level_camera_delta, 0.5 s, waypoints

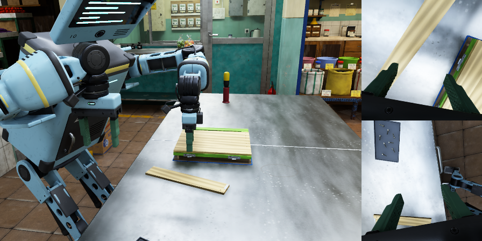R -210 297 690, 0 100 0, -99 0 17, 66. L 22 434 971, -1 100 -1, 8 1 100, 79. Base. Camera 563, -1 34 94, 100 3 0

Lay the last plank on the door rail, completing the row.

R500499500500500500500 L484520461501546500500 B500500500
